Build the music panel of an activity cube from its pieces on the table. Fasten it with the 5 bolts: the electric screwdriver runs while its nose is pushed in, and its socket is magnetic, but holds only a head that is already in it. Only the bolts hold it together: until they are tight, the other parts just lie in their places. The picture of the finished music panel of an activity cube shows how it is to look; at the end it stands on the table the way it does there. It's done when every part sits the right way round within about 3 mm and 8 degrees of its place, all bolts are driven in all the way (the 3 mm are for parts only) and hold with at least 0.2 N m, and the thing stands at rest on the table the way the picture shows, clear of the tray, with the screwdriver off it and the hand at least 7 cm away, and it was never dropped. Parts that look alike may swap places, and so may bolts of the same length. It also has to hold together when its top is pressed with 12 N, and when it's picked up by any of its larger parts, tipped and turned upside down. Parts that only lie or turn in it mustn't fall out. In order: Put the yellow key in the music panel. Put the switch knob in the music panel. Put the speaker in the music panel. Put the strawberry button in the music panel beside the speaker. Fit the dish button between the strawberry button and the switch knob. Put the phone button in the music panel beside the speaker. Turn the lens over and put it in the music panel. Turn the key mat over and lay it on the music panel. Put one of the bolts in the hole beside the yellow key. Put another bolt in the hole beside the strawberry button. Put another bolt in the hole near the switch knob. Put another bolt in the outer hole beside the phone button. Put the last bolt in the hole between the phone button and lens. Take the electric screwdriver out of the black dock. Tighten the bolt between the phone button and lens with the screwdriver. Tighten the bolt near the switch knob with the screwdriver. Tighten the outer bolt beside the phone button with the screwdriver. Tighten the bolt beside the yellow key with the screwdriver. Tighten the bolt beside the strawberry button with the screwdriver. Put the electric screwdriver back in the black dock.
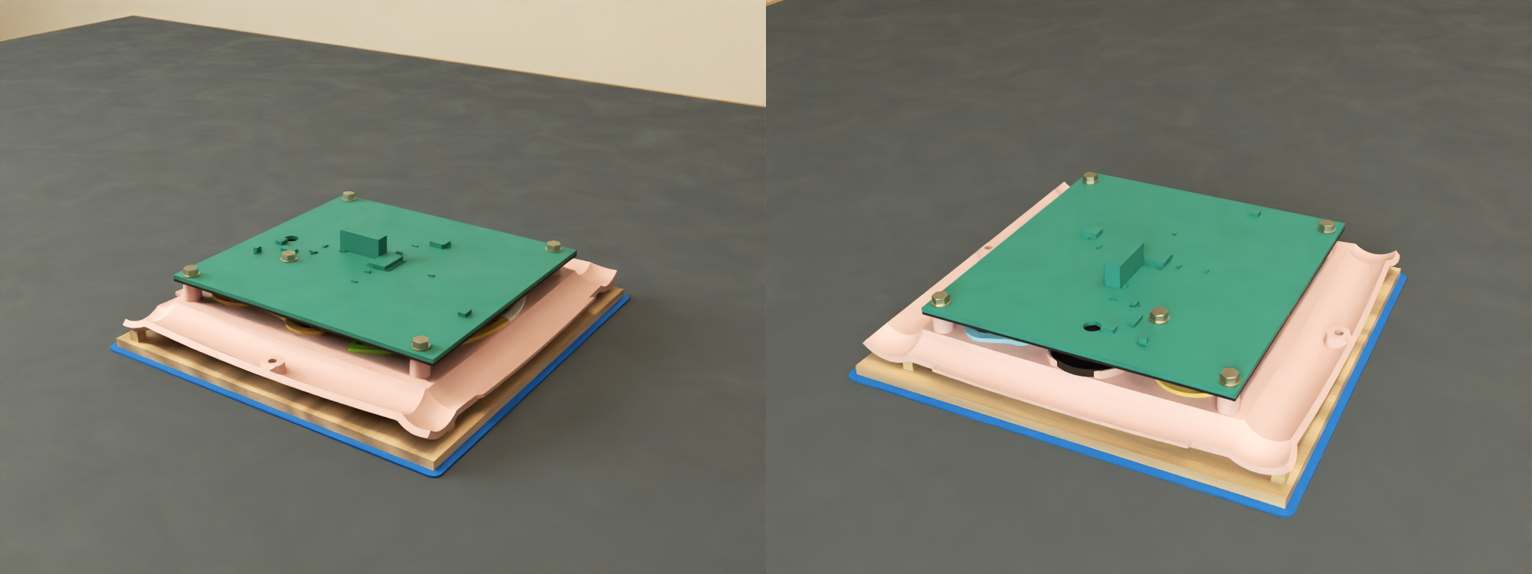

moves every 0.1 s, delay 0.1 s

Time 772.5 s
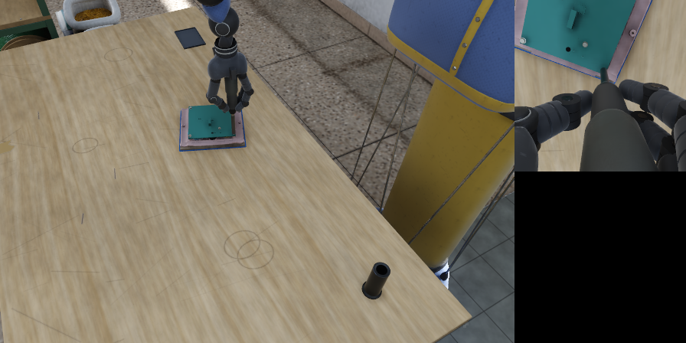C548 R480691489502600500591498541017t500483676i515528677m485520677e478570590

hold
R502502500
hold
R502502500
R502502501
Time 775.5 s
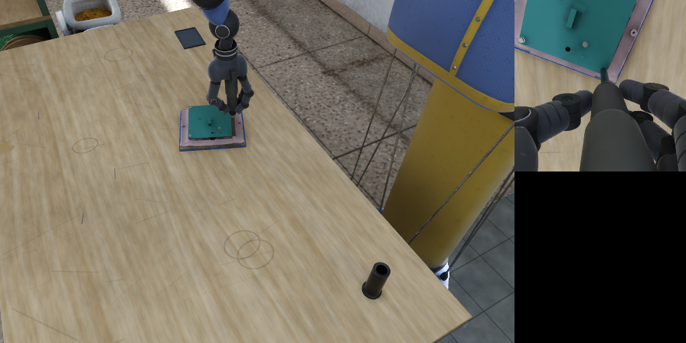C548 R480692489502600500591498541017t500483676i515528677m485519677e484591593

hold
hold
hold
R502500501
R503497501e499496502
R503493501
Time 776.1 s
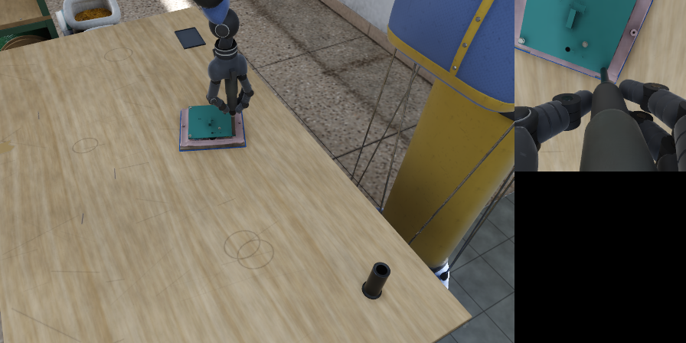C548 R480692489502600500591498541017t500483676i515528677m485519677e485591594

R502489501e498488502
R501484505e499480506
R500479511e503475512
R499483524e511469523
R497491537500500500500
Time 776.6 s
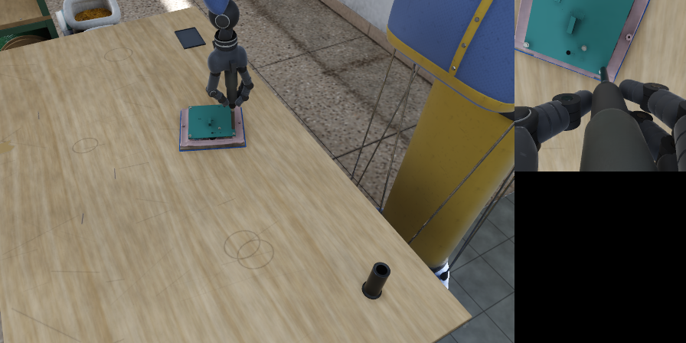C548 R480686492502600500591498540018t500483676i515528678m485519677e485583596

R496496543
R496497545
R496497540
R497497533
R499499524500500500500
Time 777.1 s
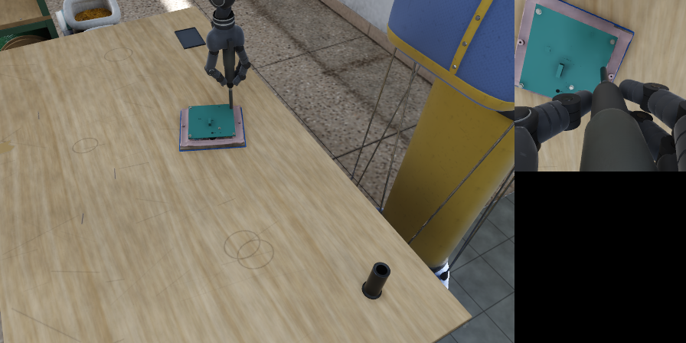C548 R477684514502600500591498541018t500483676i515528678m485519677e499570615

R500502516i500488496
R501501509
R501499503
hold
hold
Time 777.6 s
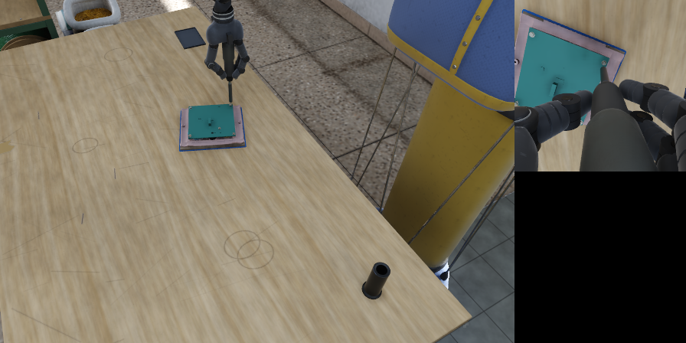C548 R477685522502600499591498541017t500483676i515528678m485519677e505566620

hold
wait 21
R501500502
R500503505
R500503505
R501502503
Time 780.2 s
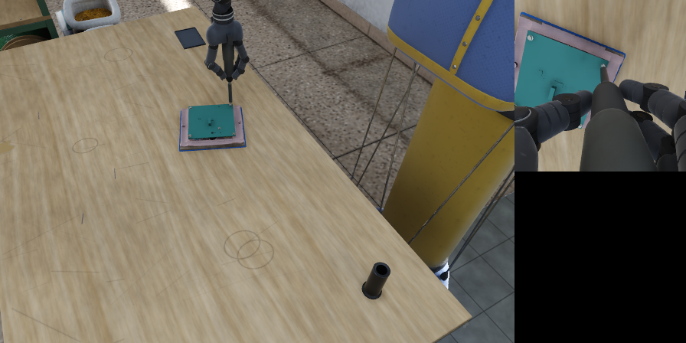C548 R476687524502600500591498541017t500483676i515528678m485519677e506566621

R501501500
R501501499
R502500499
hold
hold
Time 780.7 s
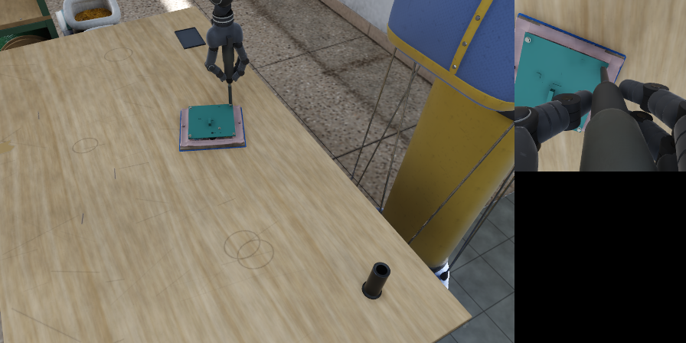C548 R476689524502600499591498540017t500483676i515528678m485519677e506567621

hold
hold
hold
hold
R501497500
hold
R501496500
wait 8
R501498500
hold
R502499499
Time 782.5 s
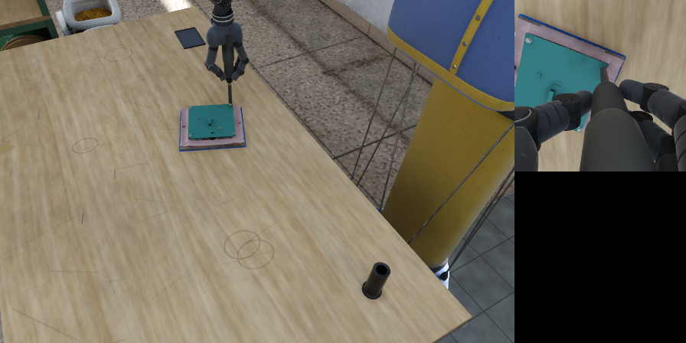C548 R476688525502600499591498541017t500483676i515528678m485519677e506566621

R502499499
hold
R501498500
R501499500
hold
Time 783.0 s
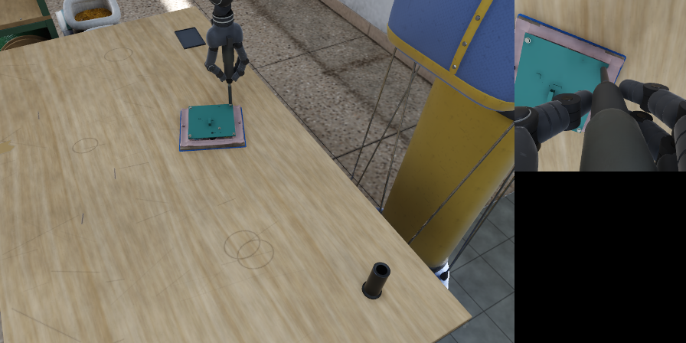C548 R476689525502600499591498540017t500483676i515528678m485519677e506567621

R502499499
hold
R503498500
hold
R503499500
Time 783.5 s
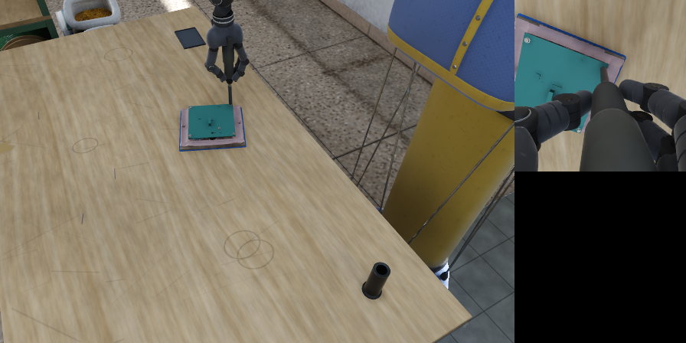C548 R476689525502600499591498540017t500483676i515528677m485519677e506567621

hold
hold
R502498499
R501498499
hold
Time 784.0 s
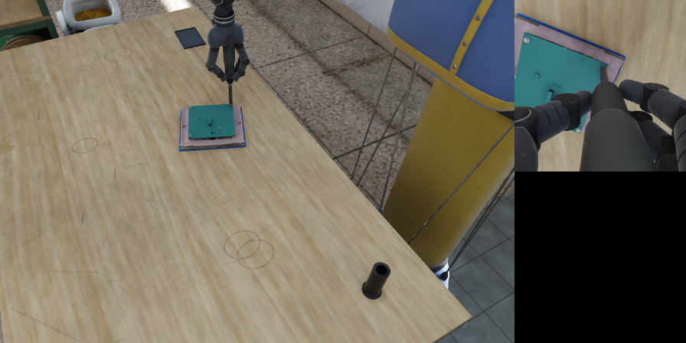C548 R477689525502600499591499541017t500483676i515528677m485519677e506567621

R500499500
hold
hold
hold
hold
Re506513504
